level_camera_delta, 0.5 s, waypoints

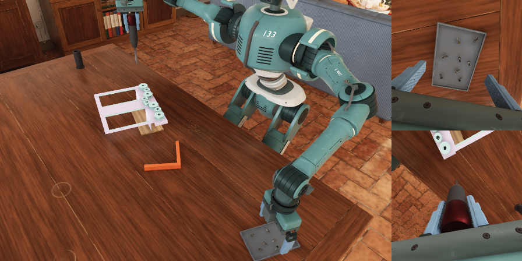R -271 480 1294, 0 100 0, -98 0 -19, 38. L 235 735 455, -1 100 1, 29 1 -96, 110. Base. Camera 1554, 1 64 77, 100 -2 0

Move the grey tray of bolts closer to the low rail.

R500498500500500500490 L501546504499497500500
